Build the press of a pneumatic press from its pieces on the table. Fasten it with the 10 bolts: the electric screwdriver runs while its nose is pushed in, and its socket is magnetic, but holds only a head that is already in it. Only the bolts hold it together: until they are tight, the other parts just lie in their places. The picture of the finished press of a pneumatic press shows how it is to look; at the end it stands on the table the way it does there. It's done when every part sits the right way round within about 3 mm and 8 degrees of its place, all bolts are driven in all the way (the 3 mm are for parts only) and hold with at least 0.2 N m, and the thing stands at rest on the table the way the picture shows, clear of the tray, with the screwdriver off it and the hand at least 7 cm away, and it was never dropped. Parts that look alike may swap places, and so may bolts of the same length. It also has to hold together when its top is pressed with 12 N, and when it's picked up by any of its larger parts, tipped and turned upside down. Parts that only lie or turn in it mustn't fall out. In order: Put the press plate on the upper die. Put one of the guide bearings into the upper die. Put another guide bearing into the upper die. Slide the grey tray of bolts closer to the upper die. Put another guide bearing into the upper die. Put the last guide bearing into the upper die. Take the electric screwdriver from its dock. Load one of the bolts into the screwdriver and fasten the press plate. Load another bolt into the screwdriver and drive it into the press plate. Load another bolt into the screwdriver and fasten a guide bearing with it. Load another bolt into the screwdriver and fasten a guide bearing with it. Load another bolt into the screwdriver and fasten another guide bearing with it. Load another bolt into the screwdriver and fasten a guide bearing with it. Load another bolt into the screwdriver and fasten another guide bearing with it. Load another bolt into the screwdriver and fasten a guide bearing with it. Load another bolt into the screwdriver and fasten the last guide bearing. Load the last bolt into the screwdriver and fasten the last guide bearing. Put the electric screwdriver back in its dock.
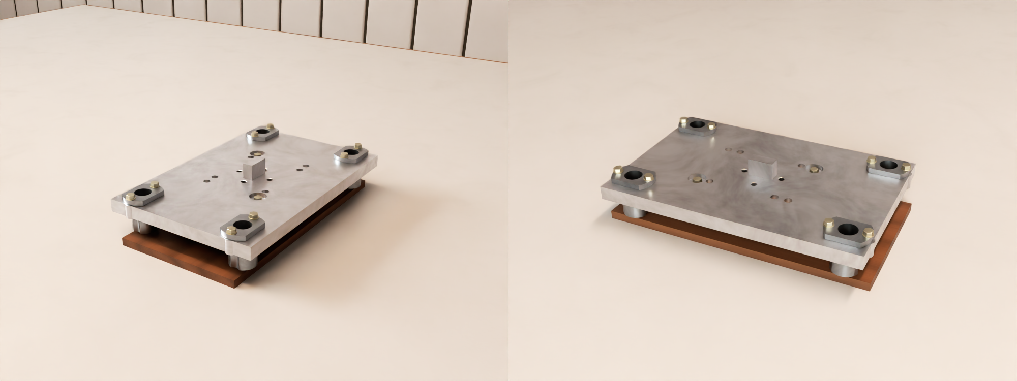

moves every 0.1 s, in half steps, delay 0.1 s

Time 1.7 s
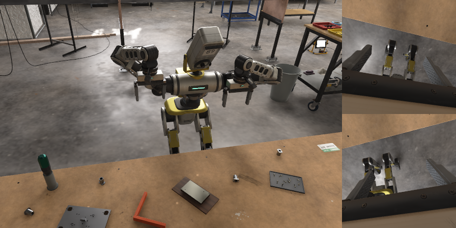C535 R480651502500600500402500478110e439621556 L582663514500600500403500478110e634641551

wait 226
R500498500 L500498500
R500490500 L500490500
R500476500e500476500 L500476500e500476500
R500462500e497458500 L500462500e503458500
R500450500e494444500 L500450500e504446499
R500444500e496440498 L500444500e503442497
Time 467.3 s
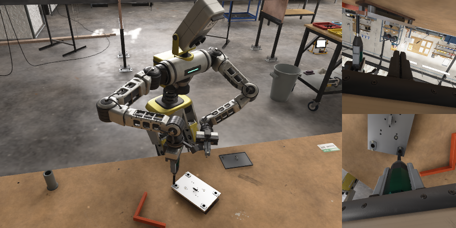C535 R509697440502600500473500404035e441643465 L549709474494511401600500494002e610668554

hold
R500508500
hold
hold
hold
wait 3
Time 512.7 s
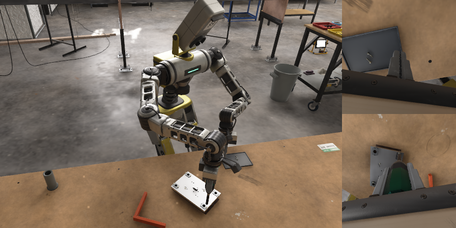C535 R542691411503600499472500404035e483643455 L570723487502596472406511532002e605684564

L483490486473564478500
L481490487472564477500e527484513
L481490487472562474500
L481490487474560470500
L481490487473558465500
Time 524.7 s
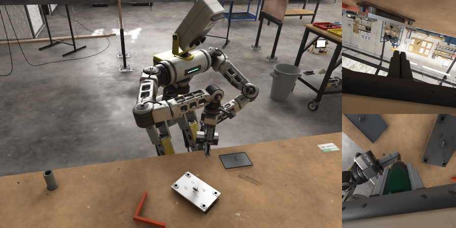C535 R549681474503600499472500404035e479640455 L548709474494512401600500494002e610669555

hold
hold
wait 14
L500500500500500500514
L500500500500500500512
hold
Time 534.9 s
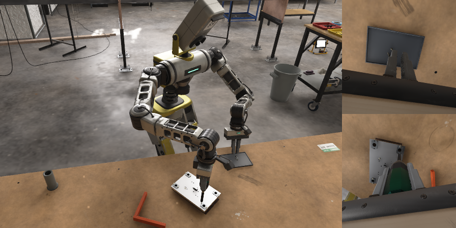C535 R537692415503600499471500404035e475643455 L587718489505597478404499472010e608684566

L523502512521438509500
L519504510515452505500
L512506508508466503500
L507512505505480503500
L504516502503490500500e502498499
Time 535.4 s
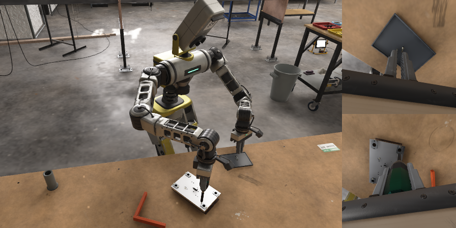C535 R537692415503600499471500404035e475643455 L592719491505600494426499432010e604684562

L503516500
L501512502500500500500
hold
hold
hold
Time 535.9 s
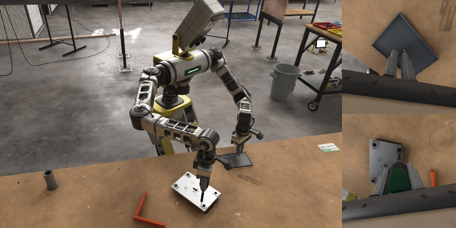C535 R537692415503600499471500404035e475643455 L592722491505600495428500431010e605684563

hold
hold
hold
L500500500
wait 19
L502500499
R501498502 L506508492
L514516485
R500500503 L518522482
R500502503 L517522483
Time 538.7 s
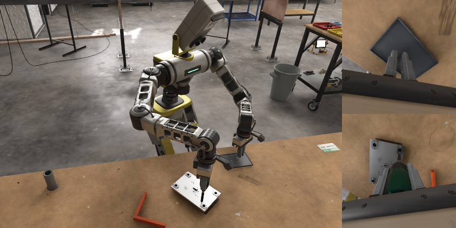C535 R538692415503600499471500404035e475643455 L595725489505600495428500431010e604683561

R500502500 L512520490
R500502500 L505518496
R500502500 L500514497
L499510498
R502498499 L500506500
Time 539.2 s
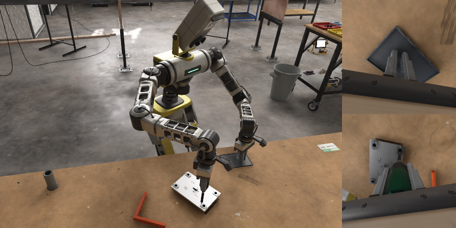C535 R538693415503600499471500404035e475644455 L596730487505600495428500431010e603684561

R501498502
L495500507
R500498503 L491500511
R498498501 L488500513
L488500513
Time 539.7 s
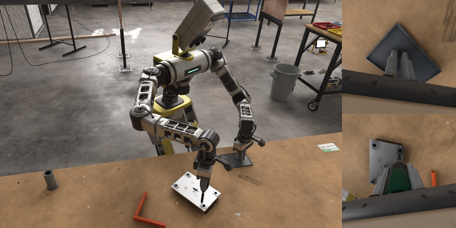C535 R538694415503600499471500404035e475644455 L594730489505600495428500431010e603685562

R497496500 L486500515
L488500513
R500500500 L491500508
L497500503
R501502502
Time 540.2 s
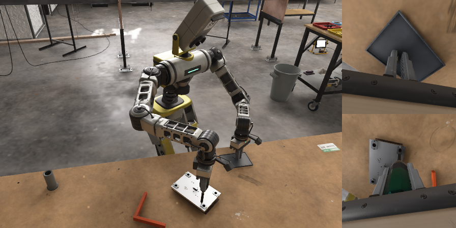C535 R538694415503600499471500404035e475644455 L592730491505600495428500431010e603687564

L500500500500500500497
hold
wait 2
R500496500
L498500504
L495500507
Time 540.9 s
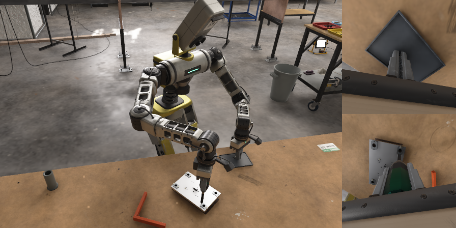C535 R538694415503600499471500404035e475644455 L592730491505600495428500431004e603687564

L494500508
L492500506
L494502505
L497504503
hold
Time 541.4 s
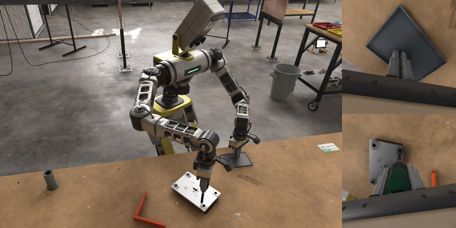C535 R538694415503600499471500404035e475644455 L590730493505600495428500431004e603687565

L500504503500500500495
hold
hold
L500504500
hold
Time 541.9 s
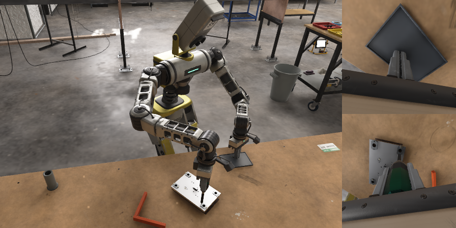C535 R538694415503600499471500404035e476644455 L590730493505600495428500431002e603688565

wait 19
L500502500
R500502500 L498490501500502500500
R500504500 L497476500499506498500
R500504500 L496470495496516498500
R498502501 L492474494492528497500
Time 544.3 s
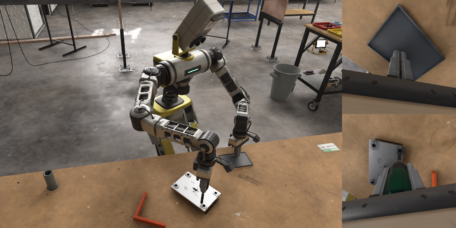C535 R538695415503600499471500404035e475644455 L590726492506600493424500435002e604686565

R500504500 L484484490486546493500
R500504500 L477490488482562492500
L476492487480568488500
L476494487478568487500
R500504500 L474494485479566484500
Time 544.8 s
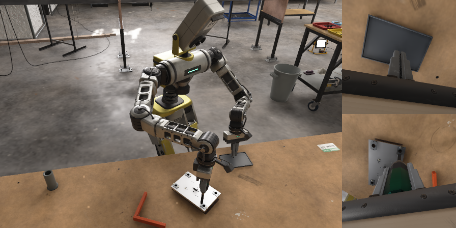C535 R538695415503600499471500404035e476644455 L584723489505596474401501483002e608686569

L476494487480566480500e523488515
R500506500 L476492487479566476500
L474490488478564474500
L473490487479562473500
L474492485480562470500
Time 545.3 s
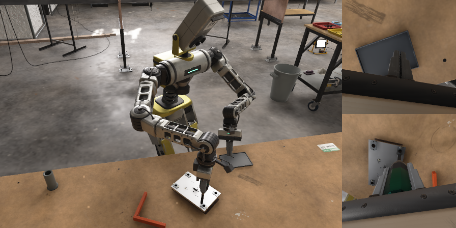C535 R538696415503600499471500404035e476645455 L577721486504588452412525540002e613683572

L476492487477560467500
L476490487477558464500
L476490487477556461500
L476490487478554459500
R498506501 L474490488476552457500
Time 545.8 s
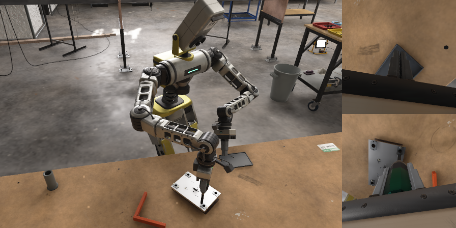C535 R538696415503600499471500404035e476645455 L570718483501575434457560567002e617679573

L474490488477550454500e509480492
L476490487476546450500
R500506500 L474490488476544450500
L472490489477544449500
L475490490477542446500
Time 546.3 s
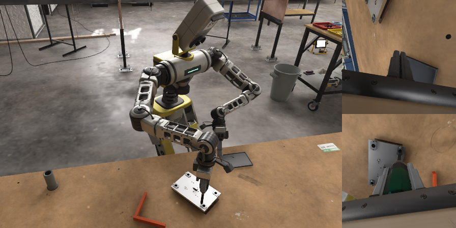C535 R538696415503600499471500404035e475645455 L564716480500560420513580559002e618676571

L475488490475538443500
R500508500 L475488490475534443500
L475488490475532443500
L474490488475530440500e488486471
L475490490474526438500
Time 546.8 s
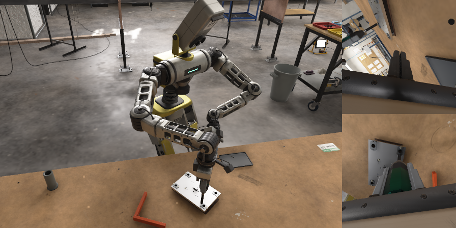C535 R538696415503600499471500404035e476645455 L557713477497538407574563524002e616672565

L475488490475522437500
R498508501 L477488491475518440500
L478490490476516444500
L481492493481512453500e484490472
R500508500 L486494493486510465500
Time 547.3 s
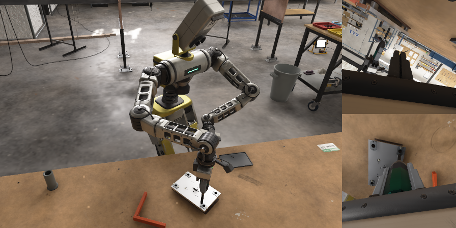C535 R538696415503600499471500404035e475645455 L550710475496518402598518499002e611670557

L490496495491508474500
R500508500 L493498498493504482500
L493498498494502487500
L496500498497502490500
R500508500
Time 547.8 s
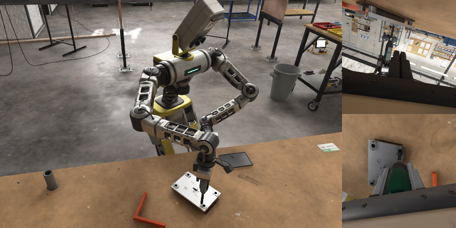C535 R538696415503600499471500404035e476645455 L548709474494512401600502495002e610669555

hold
hold
R500508500
hold
hold
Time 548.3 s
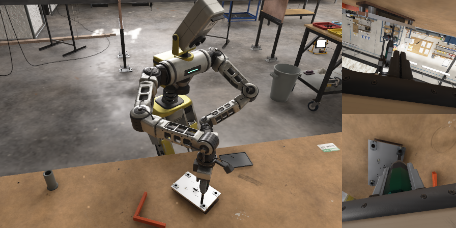C535 R538696415503600499471500404035e476645455 L548709474494512401600500494002e610669555

R500508500
hold
hold
R500508500
hold
